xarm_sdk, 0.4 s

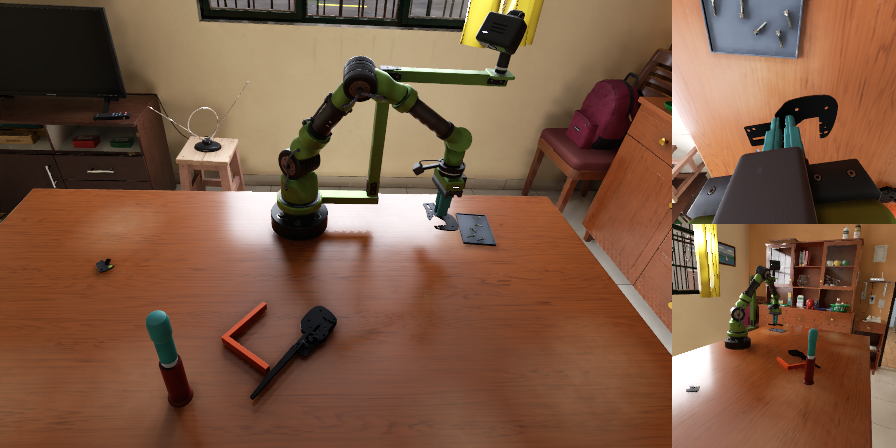R 65 402 102, 0 0 -100, 99 14 0, 7. Camera 1037 26 797, -79 7 -61, 4 100 5
arm.set_servo_cartesian([64.7, 402.0, 101.7, 179.8, -0.1, 98.1])
arm.set_gripper_position(65)

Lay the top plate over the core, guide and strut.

arm.set_servo_cartesian([100.8, 393.3, 96.0, 179.9, -0.1, 82.4])
arm.set_gripper_position(3)
